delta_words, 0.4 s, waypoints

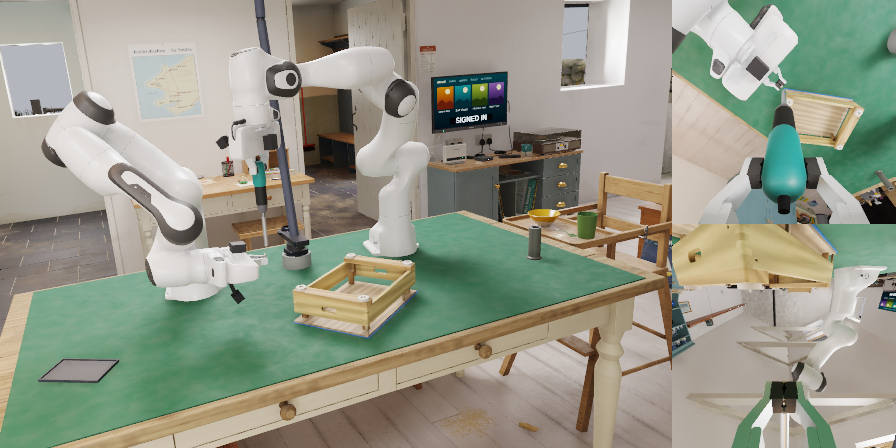R -224 472 1384, 91 9 41, -41 0 91, 2. L -209 229 1391, 2 100 0, 36 0 93, 35. Camera 650, -2 27 96, 100 6 0

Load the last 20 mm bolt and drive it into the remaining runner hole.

R right 7 away 3 tipaway 0 close 2 L right 1 up 1 tipaway 0 close 10
